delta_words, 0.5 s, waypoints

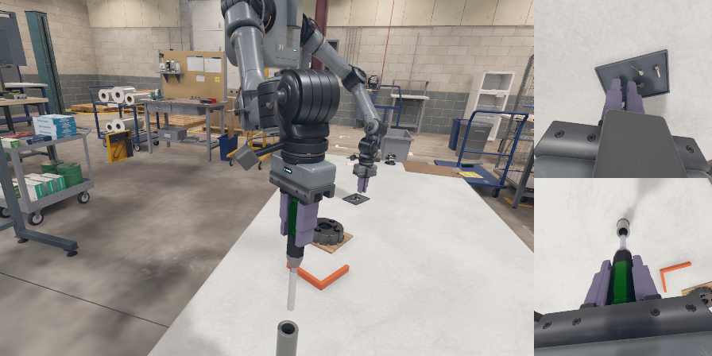R 56 238 408, 0 100 0, -56 0 83, 28. L 461 499 1259, 0 100 0, -97 0 -25, 9. Base. Camera 549, 1 34 94, 100 -4 0

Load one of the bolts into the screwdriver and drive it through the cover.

R up 1 close 28 L right 8 down 10 away 1 ccw 16 open 1 B500500500
